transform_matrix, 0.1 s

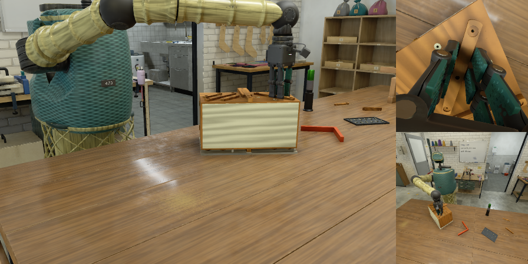R 811 307 190, 0 0 -100, 11 -99 0, 21. Base. Camera 1514 -576 387, -75 59 -29, 62 79 -1
matrix: 0.994 0.108 -0.002 0.811 0.108 -0.994 0.001 0.307 -0.002 -0.002 -1.000 0.190; gripper: 0.021
base: 0.000 0.000 0.000

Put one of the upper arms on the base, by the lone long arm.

matrix: 0.998 0.064 -0.002 0.808 0.064 -0.998 0.002 0.303 -0.002 -0.002 -1.000 0.210; gripper: 0.031
